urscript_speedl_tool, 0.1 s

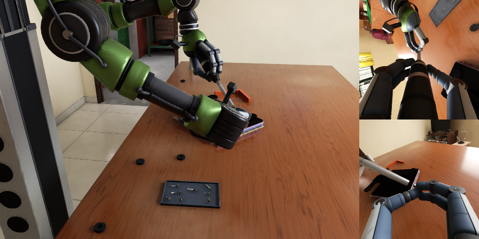R 157 348 778, 54 35 77, 78 15 -61, 0, tips 0 -3 128, 12 4 130, -12 4 130. L 92 252 855, 46 67 -59, -42 74 52, 20, tips 0 20 144, 12 -16 146, -12 -17 146. Base. Camera 511, -1 42 91, 100 2 0

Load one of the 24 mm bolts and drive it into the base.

speedl(in_tool([0.000, 0.000, 0.000, 0.00, 0.00, 0.00]), a=5) # right
rq_move(255) # right
set_thumb([0.000, 0.000, 0.000]) # right
set_index([0.000, 0.000, 0.000]) # right
set_middle([0.000, 0.000, 0.000]) # right
speedl(in_tool([-0.009, -0.010, 0.015, 0.00, 0.00, 0.00]), a=5) # left
rq_move(244) # left
set_thumb([0.000, 0.000, 0.000]) # left
set_index([0.000, 0.000, 0.000]) # left
set_middle([0.000, 0.000, 0.000]) # left
set_base([0.000, 0.000, 0.00])
